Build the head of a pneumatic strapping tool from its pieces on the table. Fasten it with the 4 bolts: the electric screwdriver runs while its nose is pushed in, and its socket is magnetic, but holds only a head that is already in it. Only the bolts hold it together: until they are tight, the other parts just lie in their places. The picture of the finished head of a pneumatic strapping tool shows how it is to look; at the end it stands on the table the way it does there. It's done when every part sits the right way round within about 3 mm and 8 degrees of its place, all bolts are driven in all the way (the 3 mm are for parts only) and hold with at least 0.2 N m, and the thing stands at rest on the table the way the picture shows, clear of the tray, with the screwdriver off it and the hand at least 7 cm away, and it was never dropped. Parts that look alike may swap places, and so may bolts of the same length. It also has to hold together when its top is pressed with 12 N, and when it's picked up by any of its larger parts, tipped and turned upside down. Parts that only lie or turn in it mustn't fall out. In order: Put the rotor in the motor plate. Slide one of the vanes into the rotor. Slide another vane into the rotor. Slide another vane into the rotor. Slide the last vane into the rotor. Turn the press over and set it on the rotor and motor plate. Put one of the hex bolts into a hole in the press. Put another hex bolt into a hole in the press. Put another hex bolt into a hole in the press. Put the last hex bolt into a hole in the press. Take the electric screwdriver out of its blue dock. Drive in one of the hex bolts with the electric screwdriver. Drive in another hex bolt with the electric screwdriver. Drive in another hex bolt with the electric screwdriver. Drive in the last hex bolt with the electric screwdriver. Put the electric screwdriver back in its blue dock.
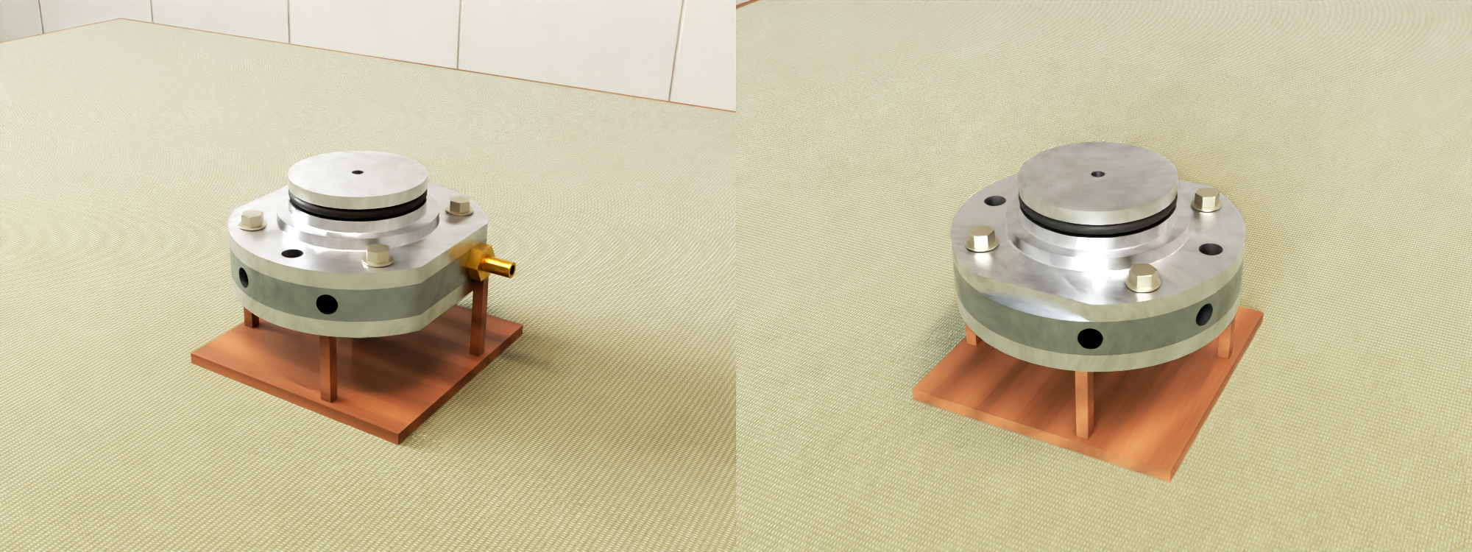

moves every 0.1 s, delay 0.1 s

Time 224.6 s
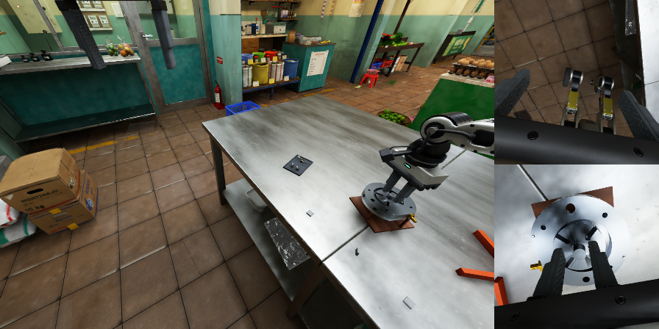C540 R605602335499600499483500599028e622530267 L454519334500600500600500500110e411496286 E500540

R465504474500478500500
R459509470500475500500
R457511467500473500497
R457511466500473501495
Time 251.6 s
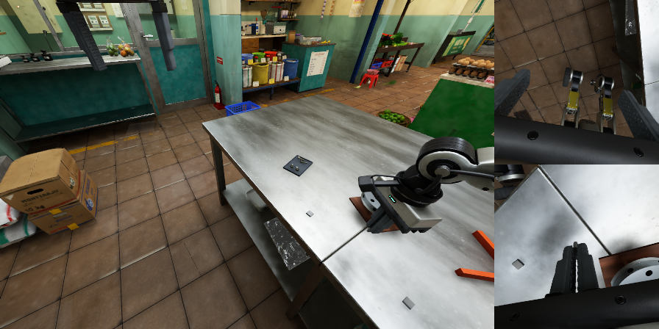C540 R577600309494600503500497600005e628531254 L454519334500600500600500500110e411497286 E500540

R505482508498540504500
R505483508498540504500e500495497
R506485509498540504500
R508489511498540504500
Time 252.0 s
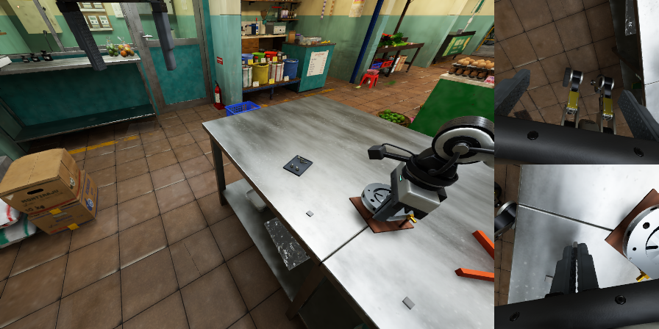C540 R579592312491599505557501582005e628530253 L454519334500600500600500500110e411496286 E500540

R510494513497540505500
R511498515497540505500
R512499517497540505500
R512500517496539505500e498496504
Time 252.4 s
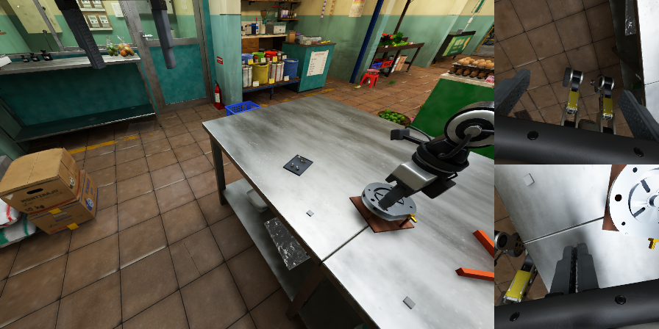C540 R583588318488599507593509535005e628529252 L454519334500600500600500500110e411496286 E500540

R512501516496539505500
R513500516496540505500
R512500515496540506500
R512500516496540506500
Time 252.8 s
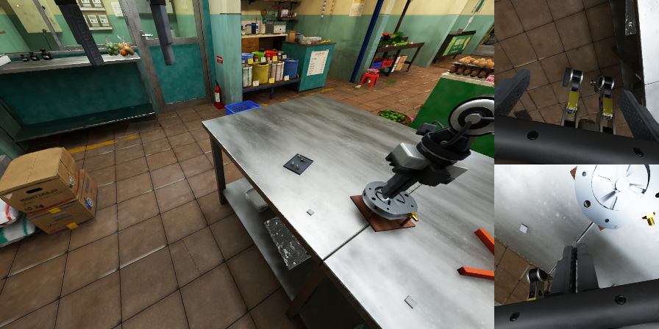C540 R589587325485598509596517476005e628527255 L454517334500600500600500500110e412496286 E500540

R513501516495539506500
R512503516494539507500
R511505516495540507500e497497508
R510507516494540507500
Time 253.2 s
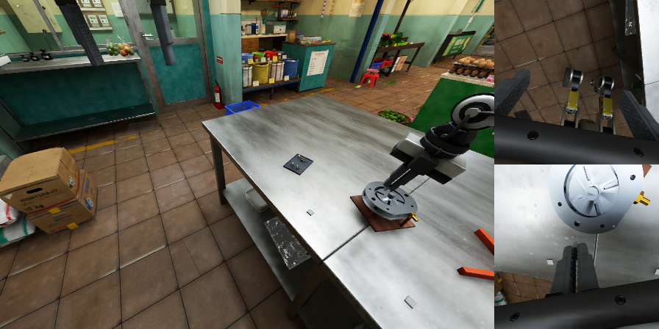C540 R594588332482598511564520426005e627527257 L454517334500600500600500500110e412496286 E500540

R511508515494540507500
R510510513493539508500
R509510511493539508500
R506511508493540508500
